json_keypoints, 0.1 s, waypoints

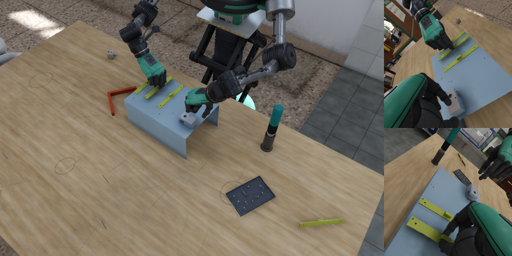R 514 3 164, 1 0 -100, 11 99 0, 0, tips 16 37 124, 16 57 125, 6 44 67, -10 41 60, -21 40 54. L 572 240 210, 4 -1 -100, -3 100 -1, 11, tips 15 -28 124, 15 -65 125, 6 -43 74, -10 -40 66, -21 -39 59. Base. Camera 1151 644 1013, -50 -37 -78, -60 80 -1
{"right": {"points": [513.3, 3.0, 283.5, 512.8, -7.0, 163.5, 515.1, 12.8, 163.5], "thumb": [15.5, 37.4, 123.5], "index": [16.0, 57.3, 124.6], "middle": [6.2, 44.3, 67.0], "ring": [-9.9, 40.9, 60.1], "little": [-21.4, 40.0, 54.4]}, "left": {"points": [567.3, 241.0, 329.9, 571.8, 255.5, 209.9, 572.9, 224.4, 210.2], "thumb": [15.0, -28.1, 124.0], "index": [14.9, -65.2, 125.1], "middle": [6.4, -43.1, 74.1], "ring": [-9.9, -39.8, 66.1], "little": [-21.4, -38.7, 59.4]}, "base": [0.0, 0.0, 0.000]}

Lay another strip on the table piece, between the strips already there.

{"right": {"points": [507.9, 3.0, 274.4, 512.1, -7.6, 154.5, 513.7, 12.4, 154.5], "thumb": [15.9, 40.0, 122.7], "index": [16.1, 54.5, 123.7], "middle": [6.2, 44.4, 67.0], "ring": [-10.0, 41.1, 59.9], "little": [-20.5, 40.2, 54.6]}, "left": {"points": [566.4, 240.2, 329.2, 570.9, 254.9, 209.2, 572.0, 223.7, 209.5], "thumb": [15.2, -28.0, 124.0], "index": [14.7, -65.4, 125.1], "middle": [6.3, -43.1, 74.1], "ring": [-9.9, -39.9, 66.2], "little": [-21.4, -39.0, 58.7]}, "base": [-0.1, 0.8, 0.000]}
